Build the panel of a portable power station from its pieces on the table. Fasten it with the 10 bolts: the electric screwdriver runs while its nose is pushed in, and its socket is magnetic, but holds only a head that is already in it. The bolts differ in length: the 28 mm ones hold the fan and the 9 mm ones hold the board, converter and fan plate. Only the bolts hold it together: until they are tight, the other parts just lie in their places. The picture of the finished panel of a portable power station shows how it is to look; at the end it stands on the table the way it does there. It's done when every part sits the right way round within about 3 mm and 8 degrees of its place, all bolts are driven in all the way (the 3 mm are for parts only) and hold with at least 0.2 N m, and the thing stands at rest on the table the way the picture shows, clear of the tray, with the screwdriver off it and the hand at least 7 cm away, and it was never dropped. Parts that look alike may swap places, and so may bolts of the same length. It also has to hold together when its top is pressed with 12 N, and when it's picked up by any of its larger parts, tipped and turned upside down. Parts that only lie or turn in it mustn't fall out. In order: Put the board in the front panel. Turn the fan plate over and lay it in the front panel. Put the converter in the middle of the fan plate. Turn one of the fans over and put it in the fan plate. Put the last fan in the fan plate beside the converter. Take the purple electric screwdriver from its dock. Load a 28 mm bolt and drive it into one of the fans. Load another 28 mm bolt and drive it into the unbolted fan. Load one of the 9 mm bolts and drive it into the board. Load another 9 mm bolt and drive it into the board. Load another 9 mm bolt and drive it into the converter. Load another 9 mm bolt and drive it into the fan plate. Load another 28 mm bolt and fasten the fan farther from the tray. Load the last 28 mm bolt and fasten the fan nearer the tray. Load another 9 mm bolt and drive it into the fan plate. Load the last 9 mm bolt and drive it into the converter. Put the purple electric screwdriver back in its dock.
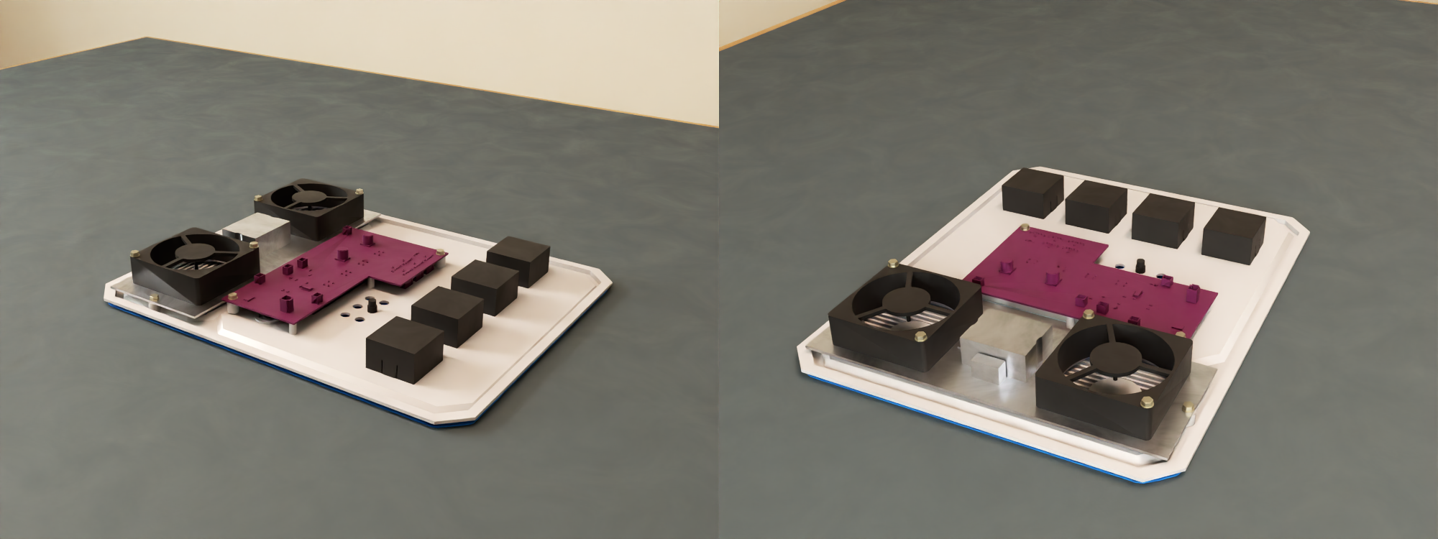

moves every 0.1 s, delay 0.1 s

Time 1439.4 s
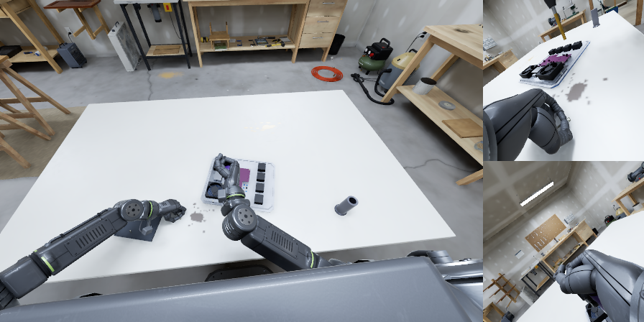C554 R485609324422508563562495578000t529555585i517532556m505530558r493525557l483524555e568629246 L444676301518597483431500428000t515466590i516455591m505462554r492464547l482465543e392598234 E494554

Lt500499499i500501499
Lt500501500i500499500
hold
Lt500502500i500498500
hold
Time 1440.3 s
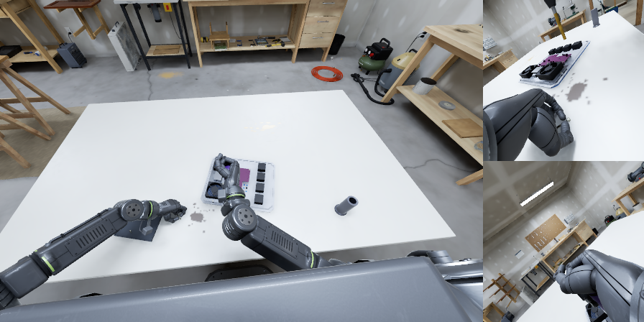C554 R485609324422508563562495578000t529555585i517532556m505530558r493525557l483524555e568629246 L444676301518597483431500428000t515469590i516451591m505463555r492464548l482465544e392598234 E494554

Rt499501500 Lt499502500i499499500m500500505r500501503
Lm500501503r500500502l501501503
Lr500500502
Lm500500501
Lm500500501r500500502l500500501
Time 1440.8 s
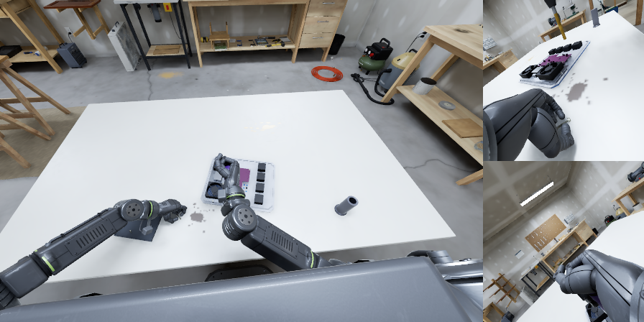C554 R485609324422508563562495578000t530555586i517532556m505530558r493525557l483524555e568629246 L444676301518597483431500428002t514472590i515449592m505463561r492466553l482467549e392598234 E494554

Ll500500501
hold
hold
hold
Rt499502499
Rl498510483
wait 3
Rt499502498
Rr500510487
hold
hold
L501496499
Rr499510487l499511482 L499486501
L497476503
Rt499501500 L493475507r500500501
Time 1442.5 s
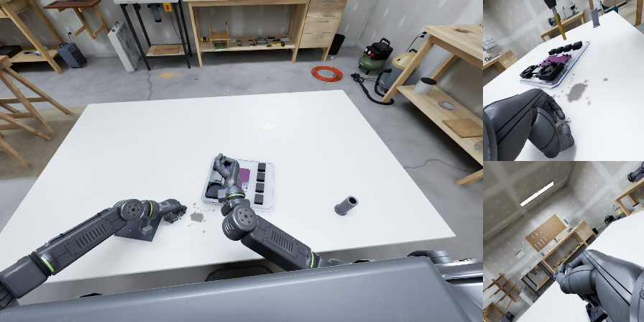C554 R485609324422508563562495578000t529555585i517532556m505530558r493525557l482524555e568629246 L444675301518597483431500428003t514472590i515449592m506463562r492466555l482467550e392598234 E494554

L491482509m500500501
Rr498510487 L493495507
L496505504
L499508501
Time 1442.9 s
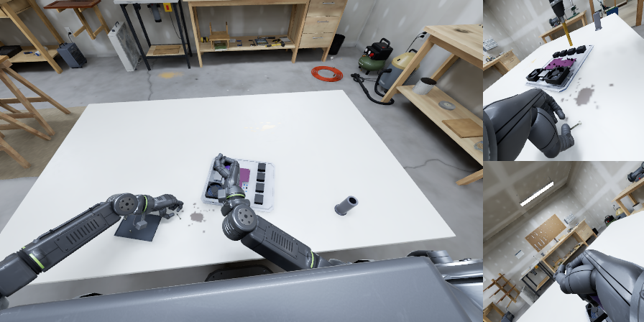C554 R485609324422508563562495578000t529555586i517532556m505530558r493525557l483524555e568629246 L441670304518597483431500428003t514472590i515449592m506464562r492466556l482467550e390595235 E494554

hold
hold
hold
hold
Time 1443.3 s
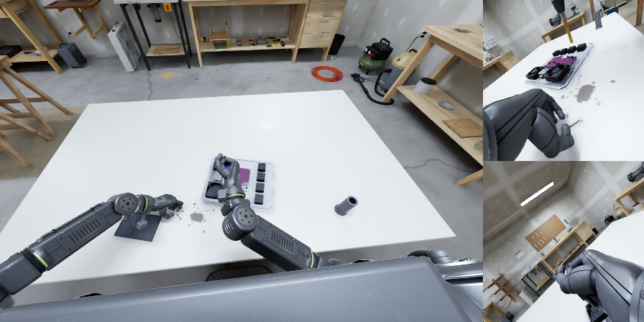C554 R485609324422508563562495578000t529555586i517532556m505530558r492525557l483524555e568629246 L441672304518597483431500428003t514472590i515449592m506464562r492466556l482467550e391596235 E494554

hold
Rl498511483
hold
hold
Rl499511483
hold
hold
hold
Rt499501499
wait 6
Rr499510487
hold
hold
hold
Ri499506491
hold
hold
hold
hold
Rl498511484
hold
Rt500502500
hold
hold
Rt499502499
hold
Rt499502498
hold
Rl499511483 L503501497501501500500
L507505492501502500500
L510508489
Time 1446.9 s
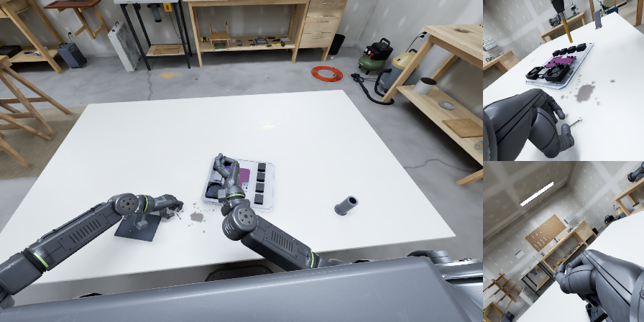C554 R485609324422508563562495578000t530555585i517532556m505530558r493525557l482524555e568629246 L441672304518597483430500428003t514472590i515449592m506464562r492466556l482467550e391596235 E494554

L510509490500502500500
Rr499510486 L507508493
L504507495
L503506497
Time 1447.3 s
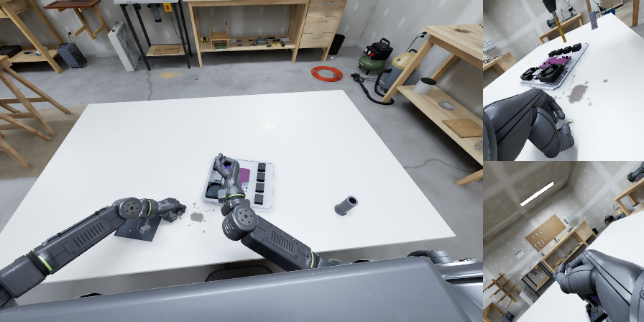C554 R485609324422508563562495578000t530555585i517532556m505530558r493525557l483524555e568629246 L444675302518597483429501430003t514472590i515449592m506464562r492466556l482467550e391597235 E494554

Rt499501499 L502505498
L502504498
hold
Ri500506491
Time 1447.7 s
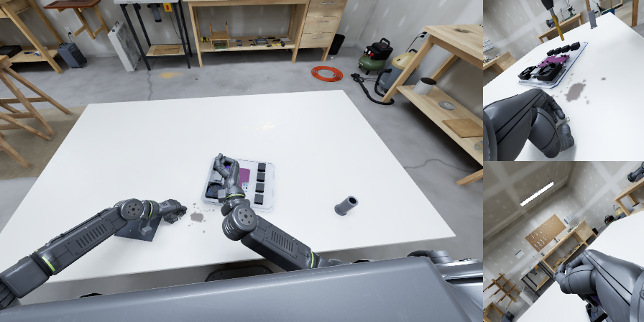C554 R485609324422508563562495578000t530555585i517532556m505530558r493525557l483524555e568629246 L444676301518597483429501430003t514472590i515449592m506464562r492466556l482467550e392598234 E494554

hold
hold
Lt501500501
Rt499501500
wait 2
Lt500501501i500499500
hold
Rl498511483 Li500499501
Li500501500
Lt500498499i500503499m500500499r500500499
Lt501496498i501505498m500500497r500500497l500500498
hold
Lt500497499m500500497l501500498
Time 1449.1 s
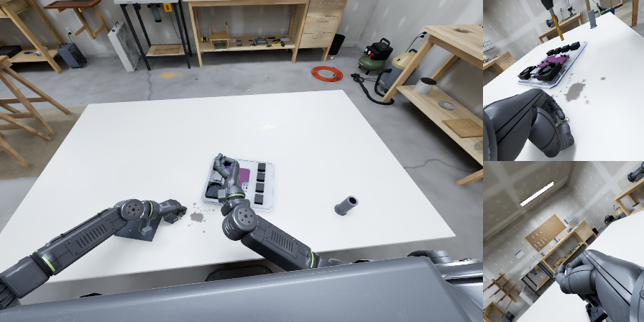C554 R485609324422508563562495578000t530555586i517532556m505530558r493525557l482524555e568629246 L444677301517597483429501430000t515470589i515451591m506464561r492466555l482467549e392598234 E494554

L501500500t500498500i500502500m500500497r500500498l501500498
Rt499502499 Lt500498500r500500498
L501501500t500498500m500500497r500500498l500500498
Li500501500r500500498l500500498
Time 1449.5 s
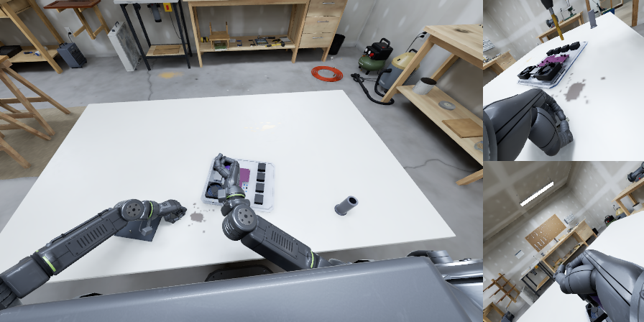C554 R485609324422508563562495578000t530555586i517532556m505530558r493525557l482524555e568629246 L444677301518597483429501430000t515467588i516454590m506463558r492466552l483467547e392599234 E494554

R501499499 Lt500498500m500500498r500500498
Li500501500m500499498l500499499
Lr499499499
hold
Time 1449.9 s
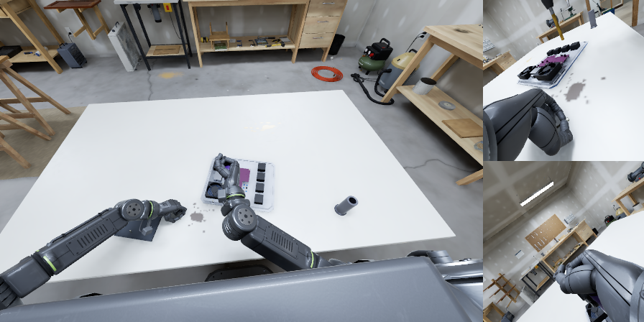C554 R485609324422508563562495578000t530555586i517532556m505530558r493525557l482524555e568629246 L444677301518597483429501430000t515466588i516455590m506463555r492466550l483467545e392599235 E494554

Ll500499500
Li500502500r500499499
Rl499511483
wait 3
Lt499497500e506507493
hold
hold
